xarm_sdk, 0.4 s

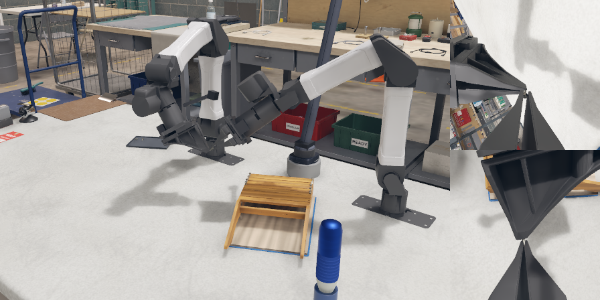R 286 -133 140, -4 54 -84, 83 49 27, 1. L 272 -113 146, 55 -61 -57, -11 63 -77, 6. Camera 1151 657 618, -71 -59 -38, -64 77 -2
right.set_servo_cartesian([286.1, -133.1, 140.3, 162.1, -28.3, 129.0])
right.set_gripper_position(17)
left.set_servo_cartesian([271.5, -112.6, 146.0, -126.6, 16.3, -149.7])
left.set_gripper_position(67)

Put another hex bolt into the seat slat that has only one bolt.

right.set_servo_cartesian([286.4, -133.0, 140.4, 162.0, -28.2, 129.0])
right.set_gripper_position(187)
left.set_servo_cartesian([271.8, -112.5, 146.0, -126.6, 16.4, -149.7])
left.set_gripper_position(23)
